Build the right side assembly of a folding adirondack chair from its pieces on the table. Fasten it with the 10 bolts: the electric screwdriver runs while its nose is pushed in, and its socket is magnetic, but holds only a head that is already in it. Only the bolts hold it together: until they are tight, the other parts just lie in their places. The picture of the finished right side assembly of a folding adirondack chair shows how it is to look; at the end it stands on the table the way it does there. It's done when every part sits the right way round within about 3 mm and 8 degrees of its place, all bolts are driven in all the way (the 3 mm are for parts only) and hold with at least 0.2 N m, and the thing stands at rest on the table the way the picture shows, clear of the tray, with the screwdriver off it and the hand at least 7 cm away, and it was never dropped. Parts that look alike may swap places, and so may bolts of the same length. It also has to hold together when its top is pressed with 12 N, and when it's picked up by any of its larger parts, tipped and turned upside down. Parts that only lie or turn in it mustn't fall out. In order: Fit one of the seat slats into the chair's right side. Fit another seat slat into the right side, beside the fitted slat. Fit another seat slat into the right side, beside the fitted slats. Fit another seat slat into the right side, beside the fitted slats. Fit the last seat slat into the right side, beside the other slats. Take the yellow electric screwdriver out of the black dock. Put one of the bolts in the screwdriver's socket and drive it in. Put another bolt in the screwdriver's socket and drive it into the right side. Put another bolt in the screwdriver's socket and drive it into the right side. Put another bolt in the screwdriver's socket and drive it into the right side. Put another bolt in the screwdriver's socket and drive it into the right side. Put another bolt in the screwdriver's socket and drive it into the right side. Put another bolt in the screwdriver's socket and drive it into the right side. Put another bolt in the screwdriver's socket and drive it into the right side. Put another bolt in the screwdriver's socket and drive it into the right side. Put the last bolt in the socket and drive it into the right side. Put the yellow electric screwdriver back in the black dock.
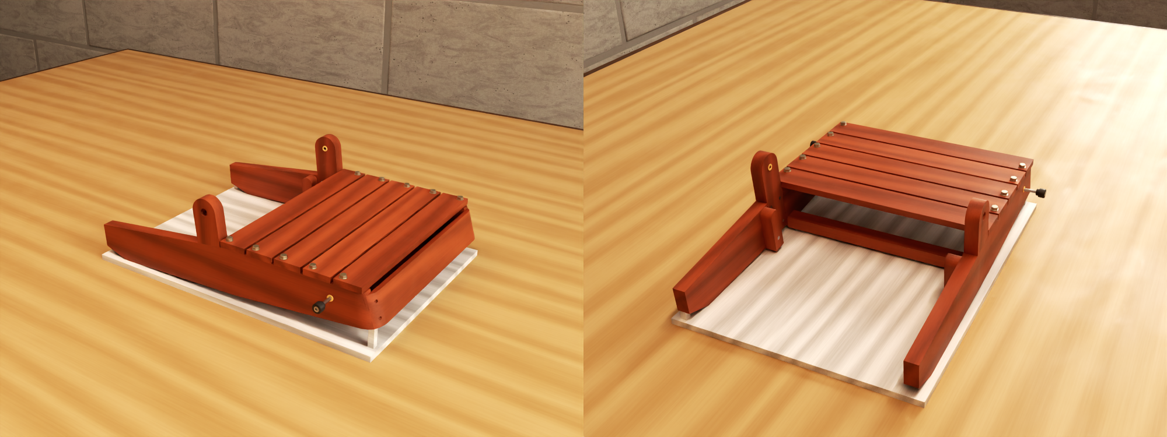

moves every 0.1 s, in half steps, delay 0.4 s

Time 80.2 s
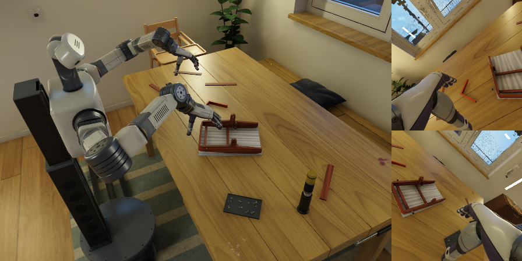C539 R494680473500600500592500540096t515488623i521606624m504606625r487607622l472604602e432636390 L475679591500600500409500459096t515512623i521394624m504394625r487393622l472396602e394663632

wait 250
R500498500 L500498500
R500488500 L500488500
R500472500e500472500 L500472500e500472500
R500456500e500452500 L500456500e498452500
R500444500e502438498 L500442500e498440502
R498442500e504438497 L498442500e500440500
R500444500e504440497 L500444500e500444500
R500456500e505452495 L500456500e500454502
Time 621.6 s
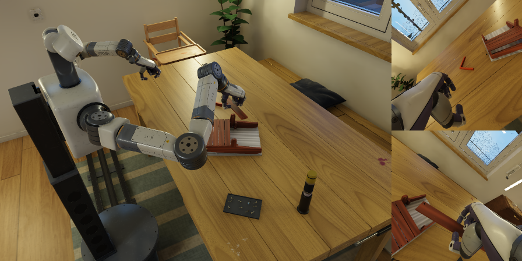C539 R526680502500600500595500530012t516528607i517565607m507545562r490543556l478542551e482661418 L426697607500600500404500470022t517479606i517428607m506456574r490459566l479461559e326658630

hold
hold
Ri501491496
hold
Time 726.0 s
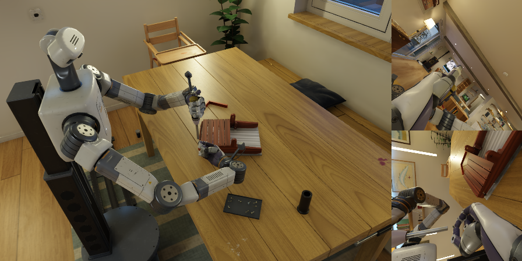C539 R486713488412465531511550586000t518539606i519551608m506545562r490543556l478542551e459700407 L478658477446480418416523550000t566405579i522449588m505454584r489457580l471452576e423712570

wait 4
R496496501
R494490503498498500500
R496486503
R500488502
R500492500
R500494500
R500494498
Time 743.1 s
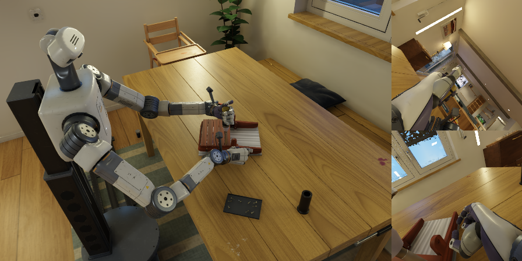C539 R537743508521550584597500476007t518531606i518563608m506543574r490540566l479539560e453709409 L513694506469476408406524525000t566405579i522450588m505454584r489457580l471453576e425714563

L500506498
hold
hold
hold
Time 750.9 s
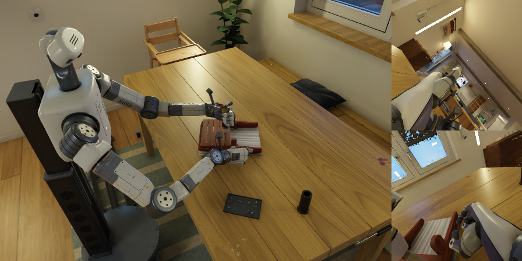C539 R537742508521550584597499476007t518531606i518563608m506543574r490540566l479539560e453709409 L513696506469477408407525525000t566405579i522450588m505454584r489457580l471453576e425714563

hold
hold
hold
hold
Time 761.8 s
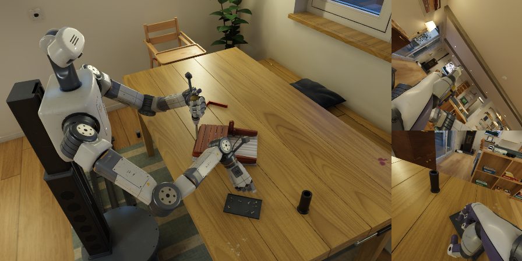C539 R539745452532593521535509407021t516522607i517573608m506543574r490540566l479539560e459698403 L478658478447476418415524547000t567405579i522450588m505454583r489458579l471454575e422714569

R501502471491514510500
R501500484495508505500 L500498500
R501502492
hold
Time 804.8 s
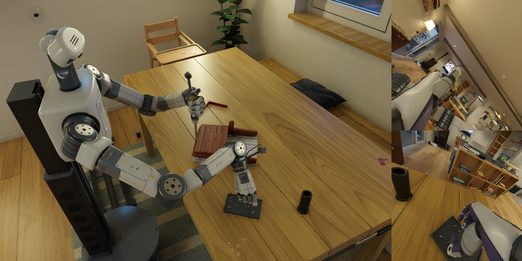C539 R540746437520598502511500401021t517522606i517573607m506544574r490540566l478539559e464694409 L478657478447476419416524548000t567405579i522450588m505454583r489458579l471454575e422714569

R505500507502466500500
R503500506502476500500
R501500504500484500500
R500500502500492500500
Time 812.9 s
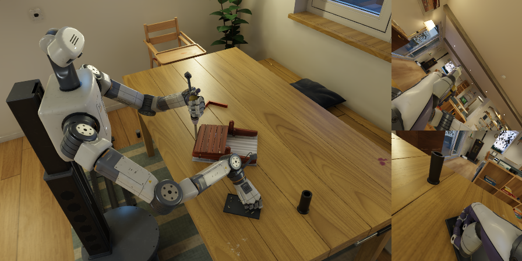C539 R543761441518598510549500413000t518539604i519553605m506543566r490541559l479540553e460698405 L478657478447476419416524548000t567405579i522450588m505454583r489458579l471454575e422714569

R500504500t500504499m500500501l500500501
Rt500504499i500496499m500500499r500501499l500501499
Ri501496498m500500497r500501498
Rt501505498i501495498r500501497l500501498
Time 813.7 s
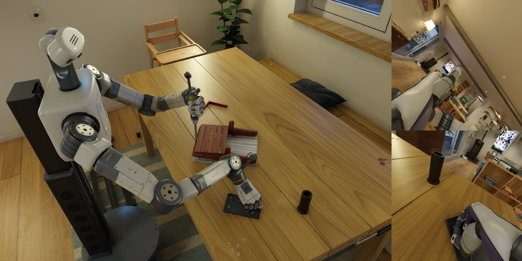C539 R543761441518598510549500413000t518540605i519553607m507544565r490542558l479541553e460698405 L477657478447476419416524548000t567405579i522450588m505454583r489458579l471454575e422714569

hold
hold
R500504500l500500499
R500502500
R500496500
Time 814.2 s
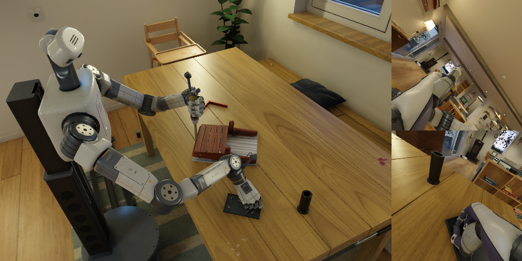C539 R543761441518598510549500413000t518540605i519553607m507545563r490543557l478541551e460698405 L477657478447476419416524548000t567405579i522450588m505454583r489458579l471454575e422714569

R500488500
R500476500
R500468500
R500464500
R500466500
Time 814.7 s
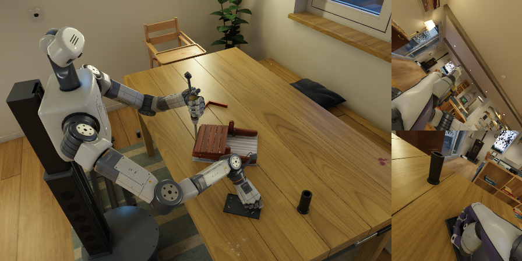C539 R543761441518598510549500413000t518540606i519553607m507545563r490543556l478541551e460698405 L478657478447476419416524548000t567405579i522450588m505454583r489458579l471454575e422714569

R500474500
R500484500
hold
hold
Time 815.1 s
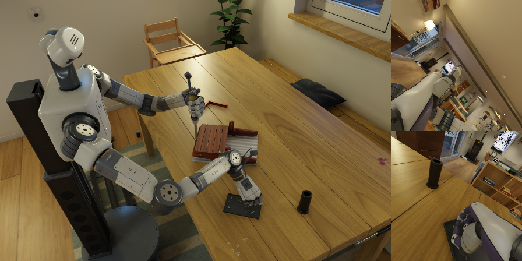C539 R543755441518598510549500413000t518540606i519553607m507545563r490543556l478541551e460696404 L478657478447476419416524548000t567405579i522450588m505454583r489458579l471454575e422714569

hold
hold
hold
hold
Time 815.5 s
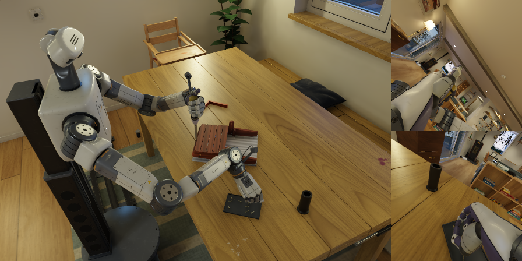C539 R543752441518598510549500413000t518540606i519553607m507545563r490543556l478541551e461695403 L478657478447476419416524548000t567405579i522450588m505454583r489458579l471454575e422714569

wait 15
Ri501495497
hold
hold
hold
hold
hold
hold
hold
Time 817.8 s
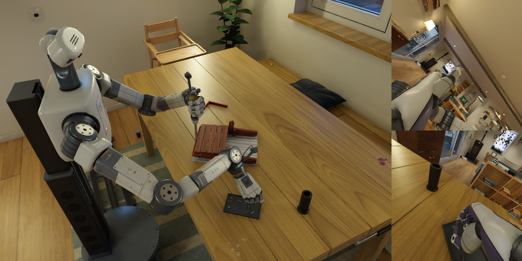C539 R543752441518598510549500413000t518540606i519553607m507545563r490543556l478541551e461695403 L478657478447476419416524548000t567405579i522450588m505454583r489458579l471454575e422714569

hold
hold
hold
Rt501505497
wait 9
R496498501502498500500t502509494i502491494l500500501
R490494504502494500500t502512492i502489492
R481488507506488499500
R474482515508482501500t502513492i503488492
R465476518512474502500
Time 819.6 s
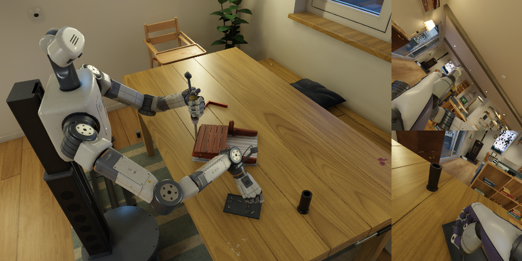C539 R543752441518598510549500413000t518540606i519553607m507545563r490543556l478541551e461695403 L478657478447476419416524548000t567405579i522450588m505454583r489458579l471454575e422714569

R460470525514468502500e478484445
R456468526516466499500
R454468528518464501500l500500499
R456468528518464501500
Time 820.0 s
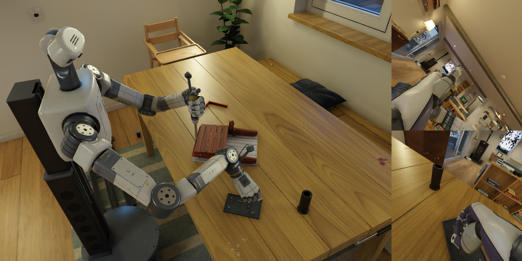C539 R540750443518597515555503416000t518541605i519553607m507545563r490543556l478541551e459695398 L478657478447476419416524548000t567405579i522450588m505454583r489458579l471454575e422714569

R456466528516464501500
R454466530516464501500
R454468528518464501500r500501499
R456470528518464501500
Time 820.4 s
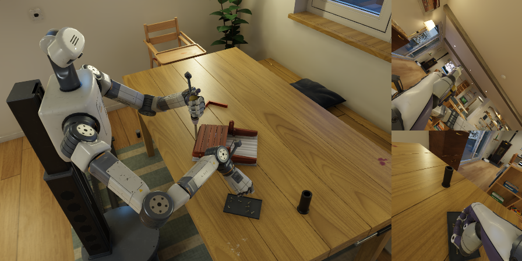C539 R532744449512595528572511432000t518541605i519553607m507545563r490543556l478541551e454692388 L478657478447476419416524548000t567405579i522450588m505454583r489458579l471454575e422714569

R458468527518464501500
R458466529516464501500
R458466529516464501500
R458466529518464501500e486476476
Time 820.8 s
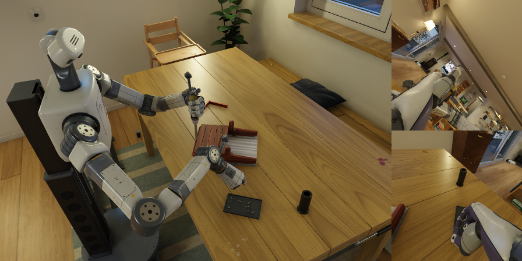C539 R522737455503591541586518453000t518541605i519553607m507545563r490543556l478541550e449689379 L478657478447476419416524548000t567405579i522450588m505454583r489458579l471454575e422714569

R456468528518464501500
R458470527516466501500
R458468529516466501500
R459468531516464501500
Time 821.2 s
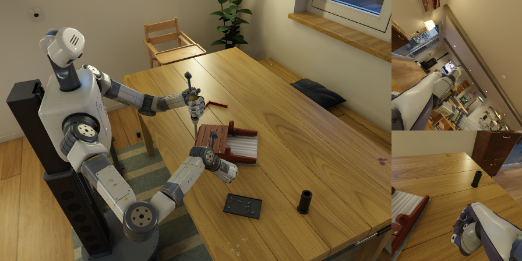C539 R513730461491586550595522478000t518541606i519553607m507545563r490543556l478541550e445686374 L478657478447476419416524548000t567405579i522450588m505454583r489458579l471454575e422714569

R457470532518464501500
R457470532518464501500
R458470529516466501500
R464470526514468502500
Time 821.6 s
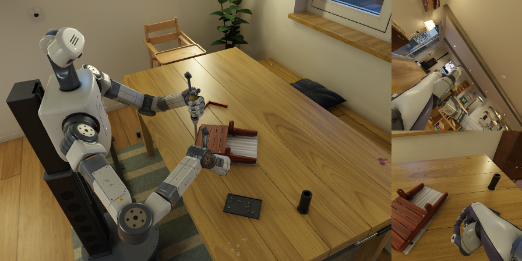C539 R504724467478580556597524504000t518541606i519553607m507545563r490543556l478541550e443682370 L478657478447476419416524548000t567405579i522450588m505454583r489458579l471454575e422714569

R469476521512474500500
R476484516510480500500
R482490511506488501500
R491494506504494501500
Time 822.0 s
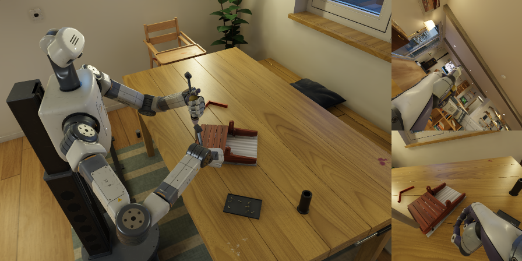C539 R495718473464573558593522530000t518541606i519553607m507545563r490543556l478541550e442682369 L478657478447476419416524548000t567405579i522450588m505454583r489458579l471454575e422714569

hold
hold
hold
hold
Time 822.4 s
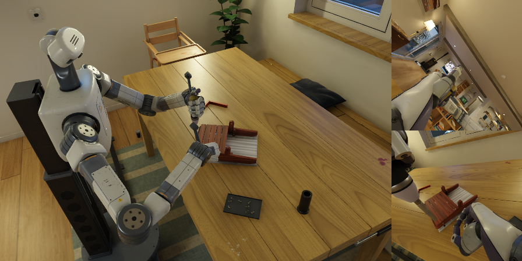C539 R490714477455569557587520544000t518541606i519553607m507545563r490543556l478541550e443682370 L478657478447476419416524548000t567405579i522450588m505454583r489458579l471454575e422714569

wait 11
R500500500500498502500
R500500502501498504500
R501500504504496510500
R499502506507494517500
R501504506508490525500
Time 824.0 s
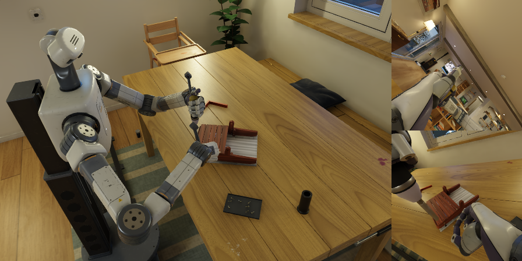C539 R490713477454568557587520545000t518541606i519553607m507545563r490543556l478541550e443683370 L478657478447476419416524548000t567405579i522450588m505454583r489458579l471454575e422714569

R501506508511488531500
R502504510514486534500
R500504510514486534500
R500504510512486534500
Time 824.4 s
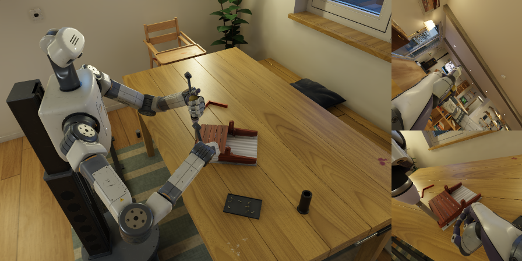C539 R489713478449564557584524548000t518541606i519553607m507545563r490543556l478541550e444684372 L478657478447476419416524548000t567405579i522450588m505454583r489458579l471454575e422714569

R500506510512486534500
R500506512514486536500
R500506512514486536500
R498506512512486536500
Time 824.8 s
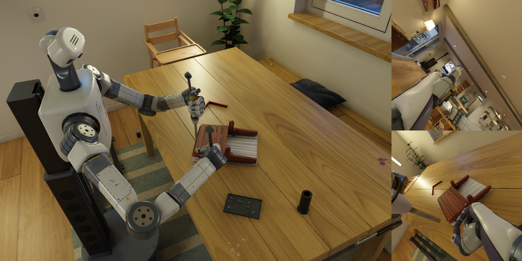C539 R489714479431545557572537558000t518541606i519553607m507545563r490543556l478541550e447689378 L478657478447476419416524548000t567405579i522450588m505454583r489458579l471454575e422714569

R498504512512486534500
R498504512512486534500e518518546
R498506512514486534500
R496506513514486536500
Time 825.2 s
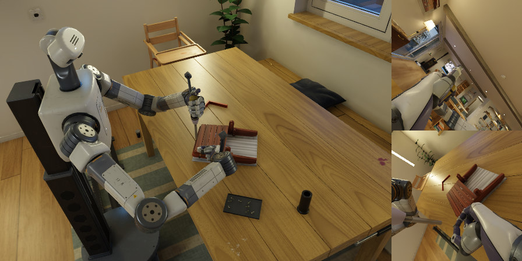C539 R488714481418521552556548568000t518541606i519553607m507545563r490543556l478541550e451694386 L478657478447476419416524548000t567405579i522450588m505454583r489458579l471454575e422714569

R496508513512486536500
R494504513512486534500
R492500514511488531500
R486494515510490525500t501512492
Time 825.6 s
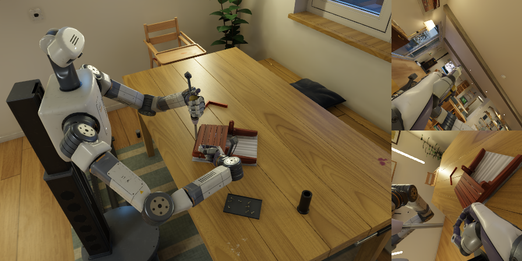C539 R488714483411496545536552577000t518541606i519553607m507545563r490543556l478541550e455698395 L478657478447476419416524548000t567405579i522450588m505454583r489458579l471454575e422714569

R480490514507492517500
R481488509504496511500
R487492504
hold
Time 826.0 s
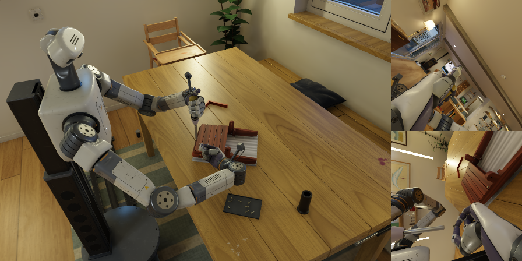C539 R487714486411471535517552584000t518541606i519553607m507545563r490543556l478541550e456703405 L478657478447476419416524548000t567405579i522450588m505454583r489458579l471454575e422714569

hold
R500500502
hold
hold
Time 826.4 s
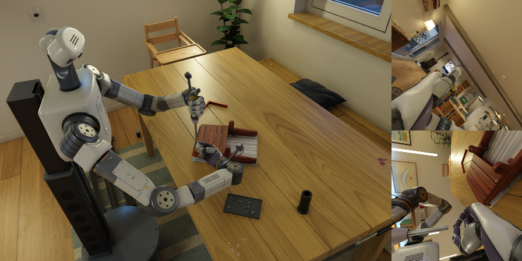C539 R484712488413462531509550586000t518541606i519553607m507545563r490543556l478541550e455705406 L478657478447476419416524548000t567405579i522450588m505454583r489458579l471454575e422714569

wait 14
R500498500
R500492500502500500500
R498488500
R498488500502500498500
R500490500
hold
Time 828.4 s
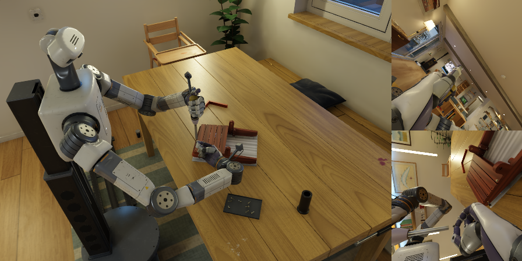C539 R484711488413462531509550586000t518541606i519553607m507545563r490543556l478541550e455705406 L478657478447476419416524548000t567405579i522450588m505454583r489458579l471454575e422714569

R500494500
R498496500
R498496498
hold
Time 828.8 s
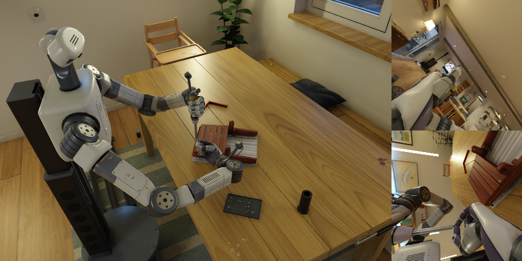C539 R484709488412463531510549587000t518541606i519553607m507545563r490543556l478541550e455705406 L478657478447476419416524548000t567405579i522450588m505454583r489458579l471454575e422714569

R500498500
hold
hold
hold
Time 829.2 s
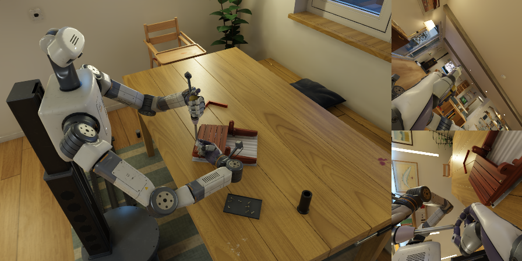C539 R483708488412463531510549587000t518541606i519553607m507545563r490543556l478541550e455705405 L478657478447476419416524548000t567405579i522450588m505454583r489458579l471454575e422714569

hold
R498498500504500497500
R498500500515500493500
R500500500524502488500e500508514
R500500500530502485500
R500500500530502483500
R498500500530500483500
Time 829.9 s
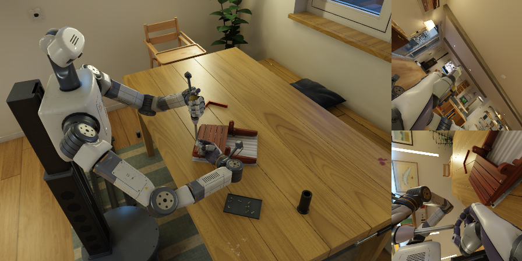C539 R483708488412463531510549587000t518541606i519553607m507545563r490543556l478541550e455705405 L478657478447476419416524548000t567405579i522450588m505454583r489458579l471454575e422714569

R500500502530500483500
R500500502530500485500
R500500502524502488500
R500498500515502491500
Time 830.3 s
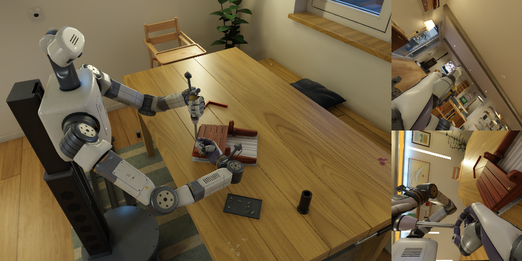C539 R483709488409466525514531594000t518541605i519553607m507545563r490543556l478541550e455707409 L478657477447476419416524548000t567405579i522450588m505454583r489458579l471454575e422714569

R498498498506500497500
hold
hold
hold
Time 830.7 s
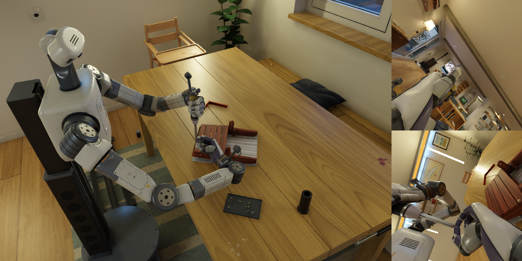C539 R483709488406472519517511598000t518541605i519553607m507545563r490543556l478541550e455709414 L478657478447475419416524548000t567405579i522450588m505454583r489458579l471454575e422714568

hold
R500500500500510500500
R498500498500524500500
R495500497498536500500e450530444
R495498495498540500500
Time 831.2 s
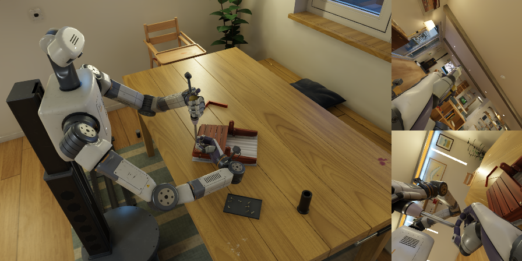C539 R483709488406472519517508598000t518541605i519553607m507545563r490543556l478541550e455709414 L478657477447475419416524548000t567405579i522450587m505454583r489458579l471454575e422714568

R497498496498532500500
R500498498500518500500
R500500500
hold
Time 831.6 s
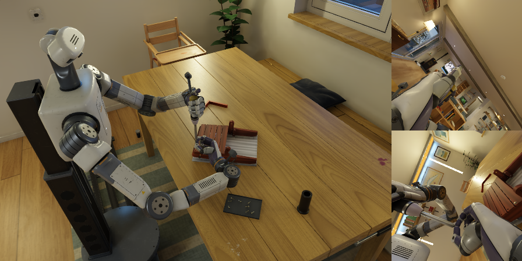C539 R483709488410473534533509594000t518541606i519553607m507545563r490543556l478541550e450712408 L478657477447475419416524548000t567405579i522450587m505454583r489458579l471454575e422714568

hold
hold
hold
R500498502507500495500
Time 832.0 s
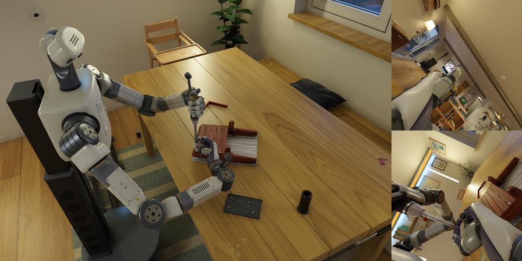C539 R483709488415473544543509590000t518541606i519553607m507545563r490543556l478541550e444715402 L478657478447475419416524548000t567405579i522450587m505454583r489458579l471454575e422714568

R505496505514500485500
R505496505517500483500
R505496505516502485500
R502498502510502490500
hold
R500500500
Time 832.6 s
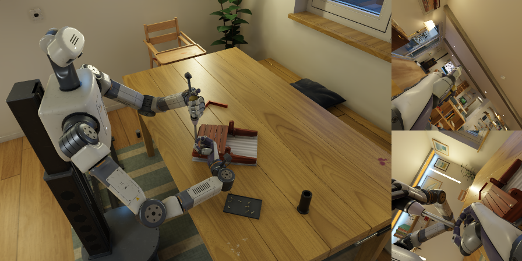C539 R483709488413474543544503590000t518541606i519553607m507545563r490543556l478541550e445715404 L478657477447475419416524548000t567405579i522450587m505454583r489458579l471454575e422714568

hold
hold
hold
hold
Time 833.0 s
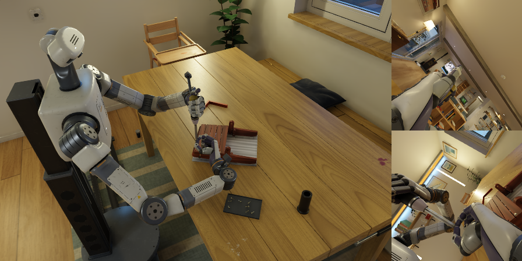C539 R484709489412478542544493589000t518541606i519553607m507545563r490543556l478541550e445716407 L478657478447476419416525548000t567405579i522450587m505454583r489458579l471454575e422714568

hold
hold
hold
hold
R498502500
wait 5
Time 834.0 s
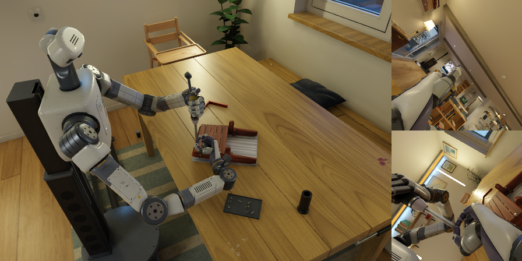C539 R484709489412478542544493589000t518541606i519553607m507545563r490543556l478541550e445716407 L478657478447476419416524548000t567405579i522450587m505454583r489458579l471454575e422714569

Lr500500496
hold
hold
hold
Lm500501495
hold
Rt501513492
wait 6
Rt501510494i502490494
Rt500504498i501496498
Rt500499500i500501500
Rt500497500i499503500
Rt500495500i499505500
